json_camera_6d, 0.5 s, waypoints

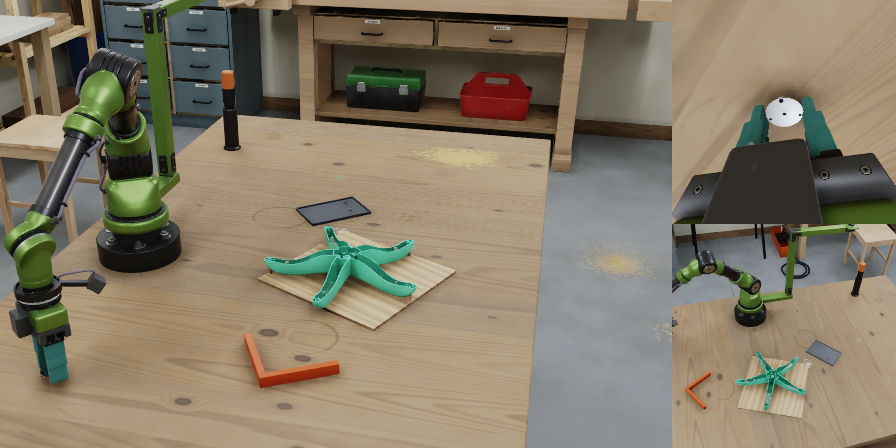R -455 228 1332, 1 90 43, -61 -34 72, 40. Camera 809, -1 -90 -44
{"arm": {"position": [-0.455, 0.228, 1.332], "rotation": [-0.793, 0.267, -0.547, -0.609, -0.340, 0.717], "gripper": 0.040}}

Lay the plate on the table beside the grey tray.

{"arm": {"position": [-0.398, 0.154, 1.309], "rotation": [-0.606, 0.353, -0.713, -0.795, -0.258, 0.548], "gripper": 0.035}}
